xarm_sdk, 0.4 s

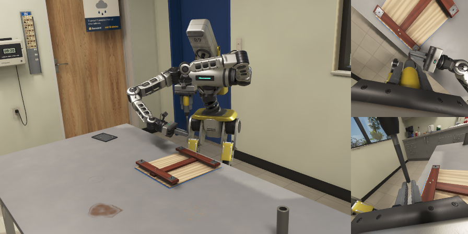R 441 -9 874, 0 97 -23, 100 0 0, 10. L 440 2 1025, 1 0 -100, 1 -100 0, 34. Base. Camera 2179 682 1529, -88 -38 -29, -38 92 -5
right.set_servo_cartesian([440.8, -8.9, 873.5, -179.9, -77.0, 90.2])
right.set_gripper_position(78)
left.set_servo_cartesian([439.8, 2.0, 1025.2, -180.0, -0.4, 0.4])
left.set_gripper_position(265)
base.move(0.0, 0.0, 0.0)

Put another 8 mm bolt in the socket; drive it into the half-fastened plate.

right.set_servo_cartesian([440.9, -27.1, 875.2, -174.7, -76.2, 84.4])
left.set_servo_cartesian([439.8, 1.8, 1026.8, -180.0, -0.4, 0.3])
left.set_gripper_position(0)
